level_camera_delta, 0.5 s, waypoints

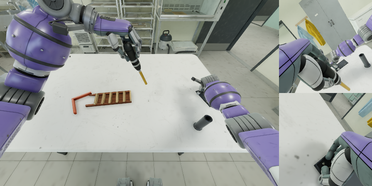R 462 545 466, 3 100 3, 75 -4 66, 8, tips 17 30 106, 18 64 107, 6 43 75, -10 40 66. L -25 170 322, 42 91 2, -90 42 -10, 22, tips 15 -25 125, 24 -62 125, 6 -61 126, -10 -43 56. Base. Head 0 50. Camera 1307, 0 77 64, 100 0 0

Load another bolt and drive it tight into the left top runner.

R500504499500500500492t500504501i501491501m500500500r500500499 L500500501501499499485t502477494i498510496m500512494r500500500 B500500500
